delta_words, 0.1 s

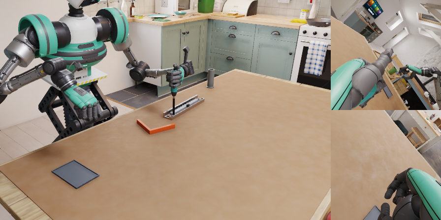R -260 483 972, 0 100 0, 93 0 -36, 1, tips 17 35 106, 18 59 108, 6 43 74, -10 40 66, -21 39 59. L -10 428 1353, -91 0 -42, -42 2 91, 0, tips 66 -95 79, 21 -43 78, 5 -43 79, -11 -36 77, -29 -49 76. Base. Camera 658, 0 41 91, 100 -1 0

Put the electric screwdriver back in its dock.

R right 1 close 1t500500500i500499500m500500500l500500500 L right 3 up 29 tipleft 1t499500500i500500498m500500497r500500496l500500500
